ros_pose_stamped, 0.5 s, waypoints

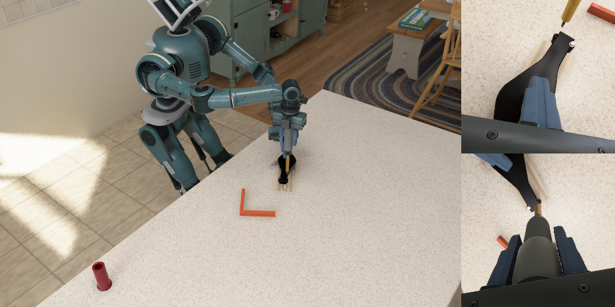R 612 -236 237, 0 -1 -100, 100 -2 0, 38. L 572 -141 88, 41 -58 -70, -82 -57 -1, 0. Base. Camera 1042 -1500 1199, -37 70 -61, 90 44 -4
right_pose: {position: {x: 0.6125, y: -0.2355, z: 0.2366}, orientation: {x: 0.715, y: 0.699, z: -0.002, w: 0.004}}
right_gripper: {position: 0.0379}
left_pose: {position: {x: 0.5722, y: -0.1411, z: 0.0884}, orientation: {x: 0.816, y: -0.430, z: 0.344, w: 0.177}}
left_gripper: {position: 0.0000}
base: {forward: 0.0000, left: 0.0000, turn_left: 0.000}

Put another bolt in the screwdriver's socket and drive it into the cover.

right_pose: {position: {x: 0.6145, y: -0.2396, z: 0.2162}, orientation: {x: 0.716, y: 0.698, z: -0.002, w: 0.006}}
right_gripper: {position: 0.0280}
left_pose: {position: {x: 0.5756, y: -0.1469, z: 0.0744}, orientation: {x: 0.816, y: -0.429, z: 0.345, w: 0.175}}
left_gripper: {position: 0.0003}
base: {forward: -0.0001, left: 0.0000, turn_left: 0.000}
